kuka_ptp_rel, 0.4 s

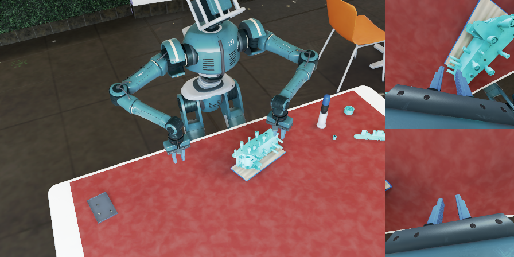R joints 75 70 -90 109 -99 79 37, 408 -341 143, 0 0 -100, 5 -100 0, 29. L joints 85 29 -95 88 -94 88 2, 487 135 170, -5 9 -99, -84 -55 -1, 28. Torso joints 430. Base. Camera 1616 -640 1454, -71 22 -67, 36 93 -7

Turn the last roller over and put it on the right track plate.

L: PTP_REL {A1 -1.19, A2 9.66, A3 -2.06, A4 -1.06, A5 -1.79, A6 0.22, A7 -10.94}
L: GRIP(27.7)
